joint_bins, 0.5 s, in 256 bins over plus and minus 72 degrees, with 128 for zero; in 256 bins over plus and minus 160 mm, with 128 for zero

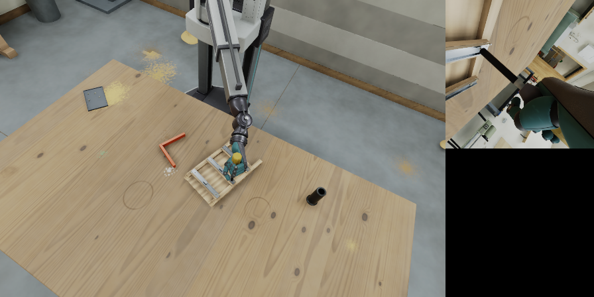R joints -42 73 198 -99 -22 9, 752 473 144, 95 -30 -12, 27 94 -20, 0, tips 36 64 103, 19 31 74, 6 29 74, -8 26 68, -20 27 68. Torso joints 660. Base. Camera 1121 610 943, -50 -21 -84, -49 87 7

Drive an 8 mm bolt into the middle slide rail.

128 128 128 128 128 128 0 128 128 128 128 128 128 127 128 128 127 128 128 128 128 128 128 128 128 128
